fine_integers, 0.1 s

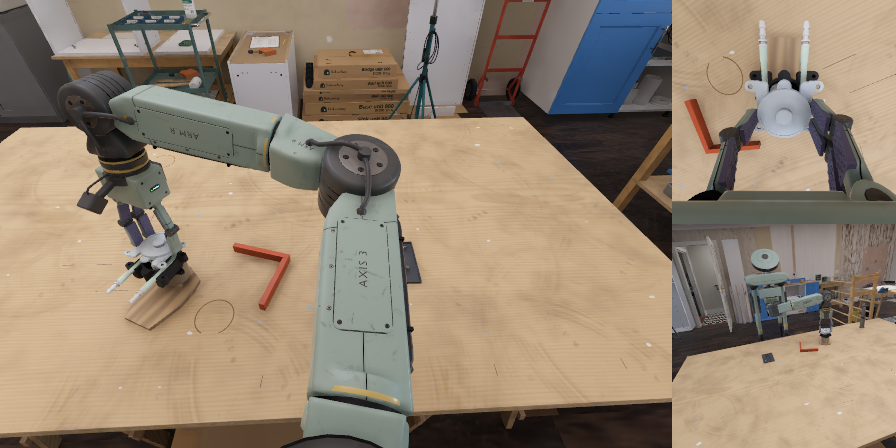R 671 305 124, -7 3 -100, 41 91 0, 65. Base. Camera 239 -3 554, 73 -3 -68, -4 -100 0
67122,30466,12426,-6483,-29990,-305,6543,0,0,0

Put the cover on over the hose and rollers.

66532,30689,12329,-6387,-29539,-447,5636,0,11,0
